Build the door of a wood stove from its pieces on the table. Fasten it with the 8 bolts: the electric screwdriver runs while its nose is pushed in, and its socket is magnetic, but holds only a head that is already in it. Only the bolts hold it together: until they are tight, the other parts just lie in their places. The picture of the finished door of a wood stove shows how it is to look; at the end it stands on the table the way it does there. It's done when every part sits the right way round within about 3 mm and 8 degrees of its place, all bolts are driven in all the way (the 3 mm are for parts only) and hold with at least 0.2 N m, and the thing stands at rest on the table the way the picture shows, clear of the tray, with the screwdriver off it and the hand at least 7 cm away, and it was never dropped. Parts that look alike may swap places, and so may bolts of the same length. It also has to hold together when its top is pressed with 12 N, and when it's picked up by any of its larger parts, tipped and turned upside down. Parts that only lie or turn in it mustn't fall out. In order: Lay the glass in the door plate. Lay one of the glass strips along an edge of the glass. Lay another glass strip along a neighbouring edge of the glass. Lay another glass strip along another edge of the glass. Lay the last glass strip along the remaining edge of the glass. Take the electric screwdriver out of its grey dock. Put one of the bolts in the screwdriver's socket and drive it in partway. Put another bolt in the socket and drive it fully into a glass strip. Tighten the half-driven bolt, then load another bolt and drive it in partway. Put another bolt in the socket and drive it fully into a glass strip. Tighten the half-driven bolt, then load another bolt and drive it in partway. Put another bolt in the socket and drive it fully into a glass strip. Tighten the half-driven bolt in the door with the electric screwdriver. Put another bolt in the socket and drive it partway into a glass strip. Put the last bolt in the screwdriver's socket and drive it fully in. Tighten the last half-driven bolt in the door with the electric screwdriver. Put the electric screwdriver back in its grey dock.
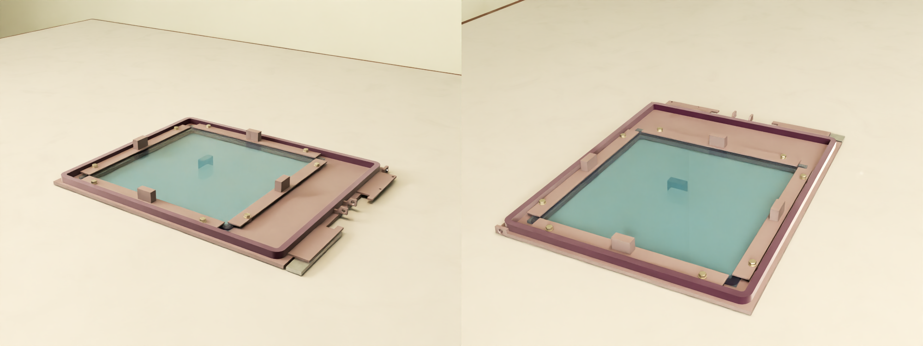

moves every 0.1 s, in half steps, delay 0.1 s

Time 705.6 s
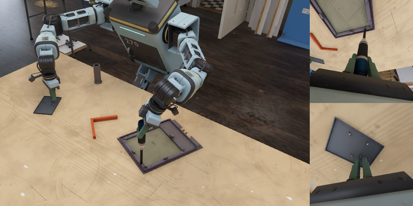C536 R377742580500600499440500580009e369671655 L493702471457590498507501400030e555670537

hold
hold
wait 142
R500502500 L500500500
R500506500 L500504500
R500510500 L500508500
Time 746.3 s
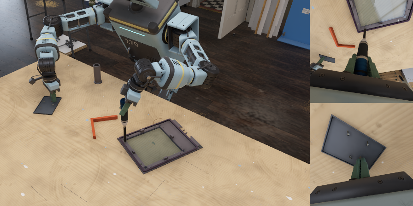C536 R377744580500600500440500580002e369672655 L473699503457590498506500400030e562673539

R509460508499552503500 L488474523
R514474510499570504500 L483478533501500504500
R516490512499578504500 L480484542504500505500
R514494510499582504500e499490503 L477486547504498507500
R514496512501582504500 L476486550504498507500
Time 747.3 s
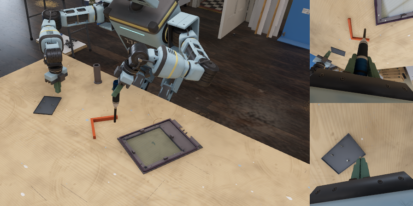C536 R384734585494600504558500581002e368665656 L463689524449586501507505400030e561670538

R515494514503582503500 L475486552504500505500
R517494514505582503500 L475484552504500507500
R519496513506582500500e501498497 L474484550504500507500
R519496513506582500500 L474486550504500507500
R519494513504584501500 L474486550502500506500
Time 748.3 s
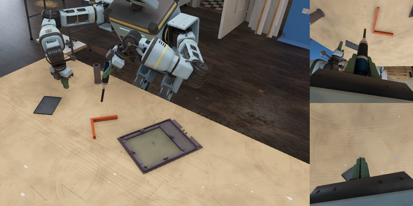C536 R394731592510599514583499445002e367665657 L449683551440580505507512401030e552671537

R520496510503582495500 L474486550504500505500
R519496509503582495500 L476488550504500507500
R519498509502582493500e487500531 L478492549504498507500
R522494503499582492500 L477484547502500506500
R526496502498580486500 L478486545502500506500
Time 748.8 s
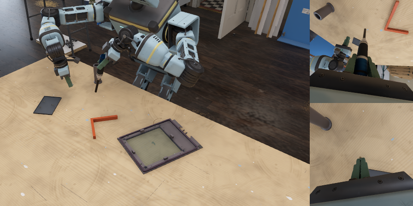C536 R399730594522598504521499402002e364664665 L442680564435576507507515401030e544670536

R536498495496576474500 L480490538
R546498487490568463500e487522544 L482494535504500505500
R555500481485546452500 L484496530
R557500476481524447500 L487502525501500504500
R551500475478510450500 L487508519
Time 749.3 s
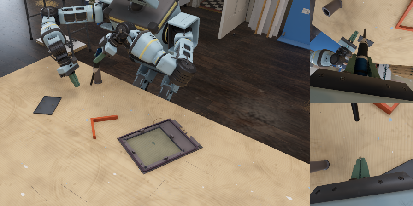C536 R410729592543588479459499409002e361669676 L437678575432573509506518402030e536670536

R543500476478504457500 L490516514
R534500481483500466500 L492514509
R527502487488498475500 L495512504e500502500
R518502492491500484500 L497510503
R511500494494500489500 L498506501
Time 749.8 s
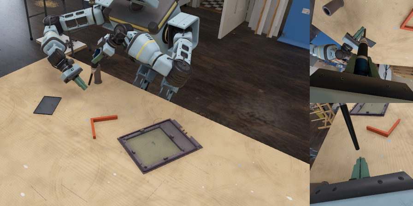C536 R420729587570562465455500411002e362683679 L434681578432573509506518402030e533671537

R506500498496500495500
hold
R500500500
hold
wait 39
L501502502
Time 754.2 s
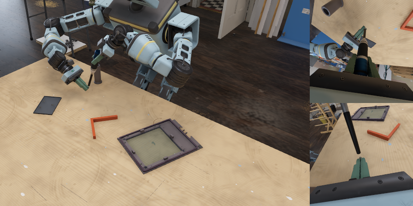C536 R422729586573558463455499411002e362686680 L434682578432573509506518402030e533672537

L499506503
L496508501
L494508502
L496506501
L496506501
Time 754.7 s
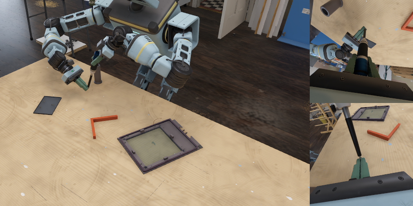C536 R422729586573558463455499411002e362685680 L433684578432573509506518402030e533673537

L498504501
L501502502
L501502502
L500502500
L500502500
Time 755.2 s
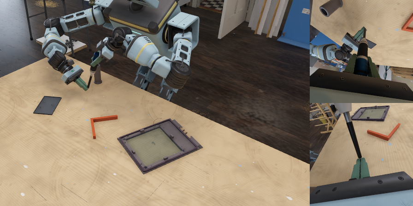C536 R422729586573558463455499411002e362685680 L433685579432573509506518402030e532673537

L500500500503498501500
L500500500506484498500
R500498500 L499500498510470497500
L499500498511466494500
L501500496513464494500
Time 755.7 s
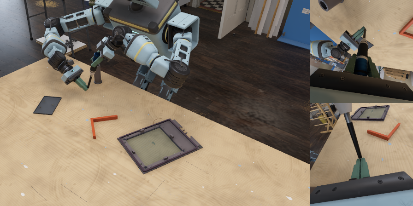C536 R422729586573558463455499411002e362685680 L433686578432574502521522405030e531673537

L501500496513464494500
L501500497511464494500
L501500497511464494500
L503500497511464496500e478486505
L503500497511464496500
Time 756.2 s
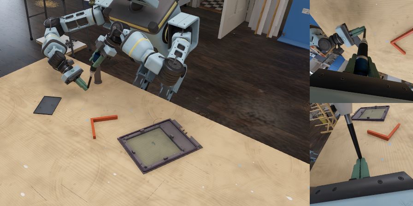C536 R422729586573558463455499411002e362685680 L433686577438577490549529418030e524671538

L503500497511464494500
L501500497511464494500
L501500497511464494500
L504500499511464494500
L504500499511464494500
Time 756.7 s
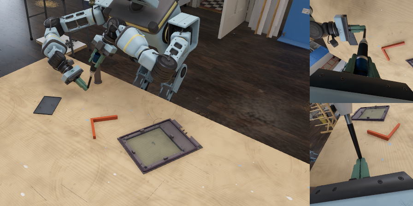C536 R422729586573558463455499411001e362685680 L434687577449583478577533446030e517668540

L504500499511464494500e479478507
L504500499511466494500e487460504
Re497494499 L504498499506480498500
hold
L500498500500498500500
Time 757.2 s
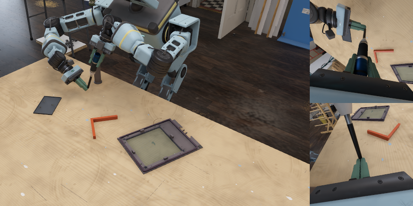C536 R422729586573558463455499411002e362685680 L435687576458587473589534470030e512663542

L500500500
hold
hold
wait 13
R500500500500500500515
R500500500500500500508
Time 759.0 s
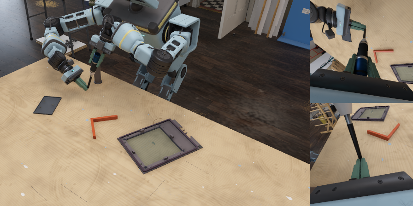C536 R422729586573558463455499411002e362685680 L435687576458587473589534471030e512663542

hold
hold
hold
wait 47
R487502506 L505488496500502500500
R468504517 L514470491
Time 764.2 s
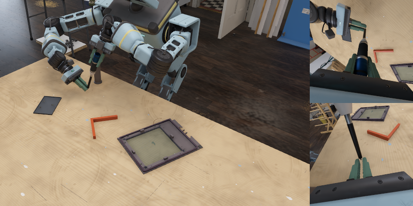C536 R422729586573558463455499411009e362685680 L435687576459587473590533471030e512662542

R453506523501486504500 L532468475499508498500
R447506525504466511500 L553480456497516497500
R457506518505446517500 L569496438496522495500e598508473
R469506508505430522500e518482410 L575504432496524495500
R476504503503422524500 L575506432496526495500
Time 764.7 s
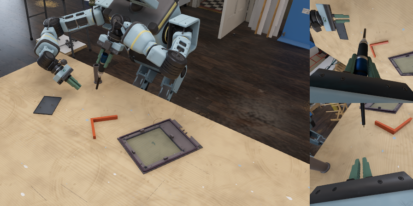C536 R410731591575565486482499402009e362684678 L447682566458588477586530458030e526662538

R475502500500420525500 L575506432496526493500
R475508500495420525500 L577508432496526493500
R473504496491418524500e540472414 L576506430494526495500
R473504494488418523500 L577506432492526496500
R472504490486420521500 L577506432492526494500
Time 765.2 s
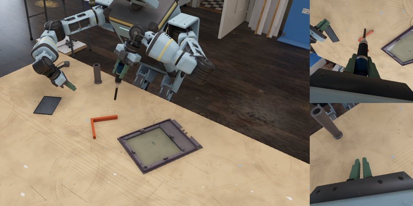C536 R403733591551580531553498416009e371679653 L468685547457589483574524437030e556667537

R469504489483420518500e528474455 L576504434494526494500e591500528
R469502487480420517500 L577504433494526495500
R470502486479422513500 L577506433492526496500
R474504483478422509500 L577508432492526496500
R473504481476420503500e497480503 L577508432492528496500
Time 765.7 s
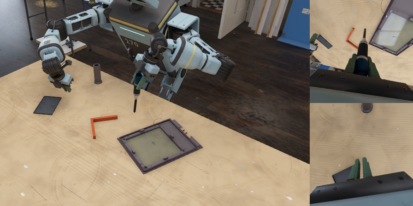C536 R395734588511592538596499473009e377673642 L489686529458590488557516420030e580668545

R475502481475420502500 L577508433492528496500
R477502480476422497500 L577506432491526497500
R479504479477422495500 L575506432491526497500
R479502479478422490500 L572504431491526499500
R481502481479422488500e478496530 L572506431493526498500
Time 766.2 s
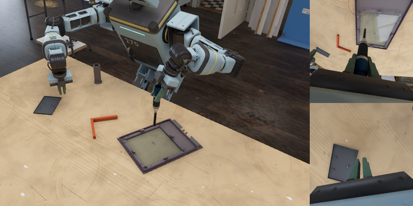C536 R389734582492598517589500546009e374670646 L509689510458590492536509407030e593667553

R483502480483422485500 L573506433493526498500
R486500481484420482500 L571506433491526499500
R488498481487422479500 L564506438491524499500
R489500485491422478500 L555508449494520500500
R488502487495420477500e501510497 L540514462496514499500
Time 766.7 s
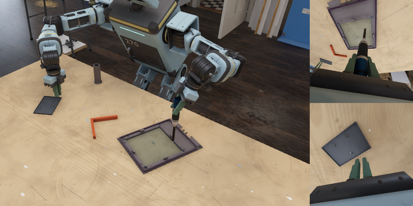C536 R385734577503600499536500593009e370671653 L528691493457590496513502401030e594668554

R488500487497420476500 L528524474496510499500e500498500
R488500489498422475500 L515526487497506499500
R489498491503424476500 L506522494
R490506495506430479500 L502518499
R489504493505440484500
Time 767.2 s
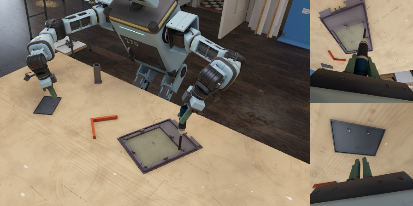C536 R382735574524597509465500594009e374674647 L533697488457590497507500400030e594668554

R491514499507454489500
R494526500505468494500
R496530499503482497500
R497526499
R500518500
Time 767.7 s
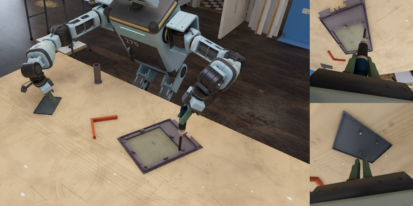C536 R380740573527594522437500578009e384677636 L533697488457590497507500400030e594668554

hold
hold
hold
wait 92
L501500502
L503504501
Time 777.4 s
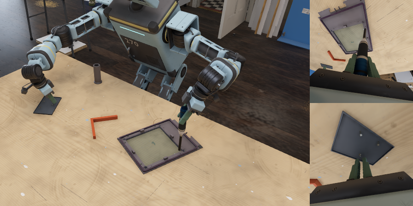C536 R380742573527594522438500578009e385678635 L533697488457590497507500400030e594668554

L504506501
L506506500
L506506500
L504506501
L503504501
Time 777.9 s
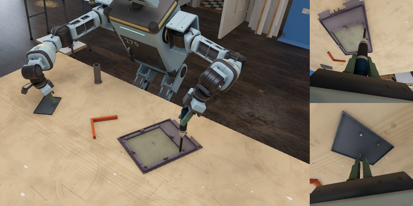C536 R380742573527594522438500578009e385678635 L535699488457590497507500400030e595668554

L503502501
L500502500
L500502500
L500502500
L501502502
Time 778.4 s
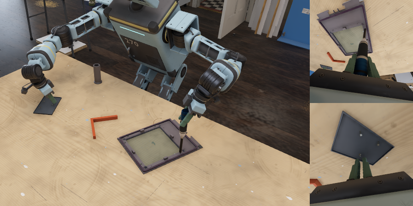C536 R380742573527594522438500578009e385678635 L535700488457590497507500400030e596668555

L501502502
L500502500
hold
L500502500
hold
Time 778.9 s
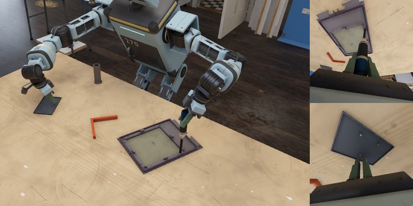C536 R380742573527594522438500578009e385678635 L535701488457590497507500400030e596668555

L500500500
hold
hold
hold
hold
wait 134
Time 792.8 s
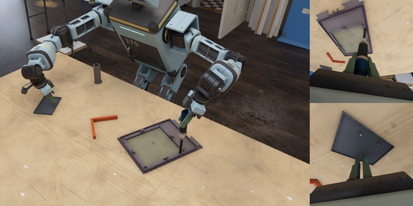C536 R380742573527594522438500578009e385678635 L535702488457590497507500400030e596668555

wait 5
L500500500
R500504500 L500502500
R500508500500502500500 L500506500
R502512499500504500500 L500510500
R502510499500504500500 L500512500
R500510500500504500500 L500512500
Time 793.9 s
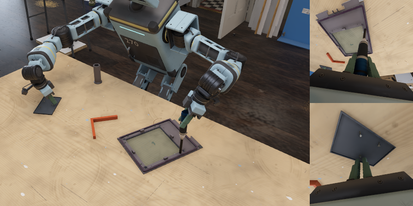C536 R380743573527594521439500579009e385679635 L535702488457590497507500400030e596669555

R500508500500504500500
R500508500 L500510500
R501506497
R499504498 L500510500
R499502498
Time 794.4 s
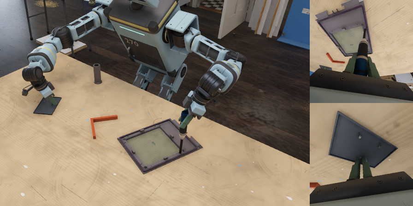C536 R380745574528594520441500580009e385680636 L535702488457590497507500400030e596669555

hold
R500502500 L500510500
R500502500500500500491
hold
L500510500
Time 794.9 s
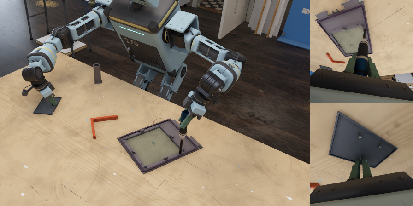C536 R380745574528594520441500580002e385681636 L535703488457590497507500400030e596669555

hold
hold
hold
hold
L500510500
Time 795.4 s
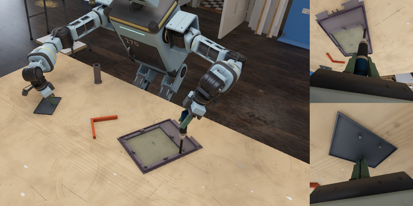C536 R380745574528594520441500580002e385681636 L535703488457590497507500400030e596669555

hold
L500506500
L500500500
L498494501
L498490501
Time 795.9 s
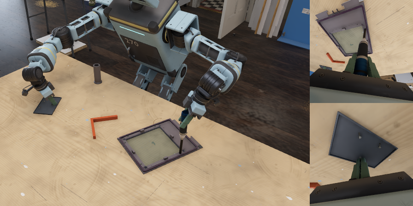C536 R380745574528594520441500580002e385681636 L535702488457590497507500400030e596669555

L500482500
L500474500
L498478501
L494484500
L494490500
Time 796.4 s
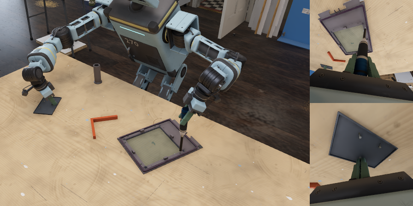C536 R380745573528594520441500580002e385681636 L534698488457590497507500400030e595668554

L494494500
hold
hold
hold
hold
L500498500
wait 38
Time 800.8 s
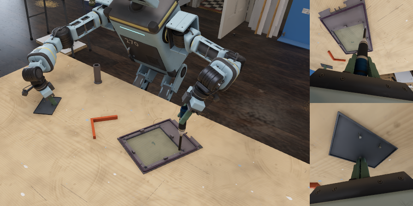C536 R380745573528594520441500580002e385681636 L533697488457590497507500400030e594668554

hold
hold
hold
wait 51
R500492500 L497498503
R500470500 L486496515501500502500
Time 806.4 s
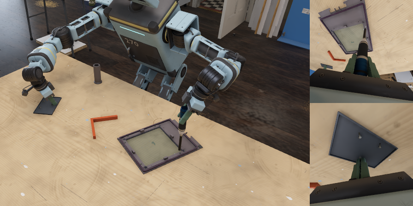C536 R380745573528594520441500580002e385681636 L533697488457590497507500400030e594668554

R503452501498510501500 L473492527501500504500
R508452506497536505500e453474544 L460490538501500504500
R511462509496558508500 L449488545503500503500e505496503
R514480510496574508500 L443486552504500505500
R513488508497580509500 L440482555502500508500
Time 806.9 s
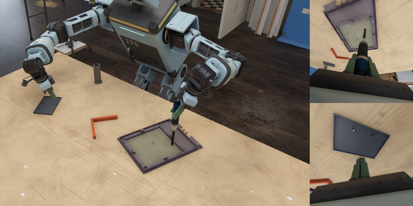C536 R382736574528595512461500592002e376676644 L525696496455589498507502400030e596668555

R514496510499582511500e465492555 L438488557504500505500
R514494510502584512500 L438486557504500505500
R512494513504584511500 L438484557504500507500
R511494513505584509500 L440484557502500508500
R509494516507584508500e490482520 L438486557504500505500
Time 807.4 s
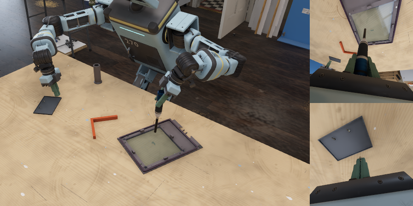C536 R385733577519598493535500593002e367674658 L508692511450587501507505400030e595668554

R511496515509582508500 L437486558504500505500
R512494517509582508500 L438486557504500507500
R514496519511584507500 L438488557502500508500
R512494519512584505500e502486493 L438486557502500506500
R514494517513582502500 L440484557504500505500e466500479
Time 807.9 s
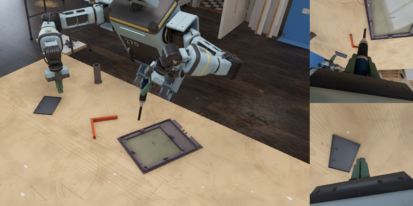C536 R388732582504600491591500542002e366670661 L492689526445584503507508401030e590669550

R514494519513582500500 L440484557504500507500
R516494518513584500500 L440484555502500508500
R517496520512584498500 L438486557504500505500
R519494519511584494500e499498498 L438484557504500505500
R519494519510584493500 L438486557502500506500e448498476
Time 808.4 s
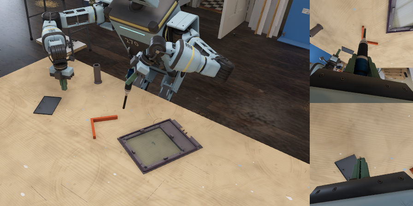C536 R392730587501600501594500466002e367668658 L475685541441581505507511401030e578671544

R519492519510582493500 L440486557502500508500
R520490517508582491500 L440482557502500508500
R520494517507584489500e491502519 L439484559504500505500
R519496515505584488500 L437484558504500505500
R521494512502582487500 L438486557504500507500
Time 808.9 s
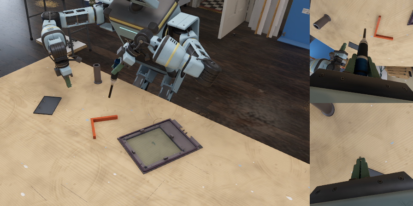C536 R398729591512599505544500410002e366668661 L458681557437577507507514401030e562670538

R526494511501582485500 L442486554502500508500
R531494505498580482500e487504538 L445484553502500506500
R541498497495572477500 L448488548502500506500
R549502489493558471500 L454492542504500505500
R557506480490536468500 L461498535e454494502
